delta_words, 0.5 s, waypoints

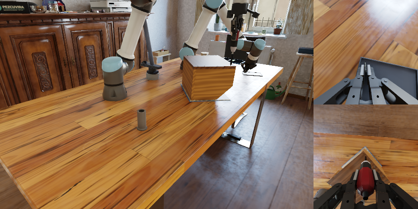R 410 122 1099, 1 100 0, -59 1 -81, 30. L 749 459 1646, 2 84 54, 100 0 -2, 6. Camera 489, 0 43 90, 100 -1 0

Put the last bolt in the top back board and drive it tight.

R down 4 tipaway 0 close 10 L right 0 close 6
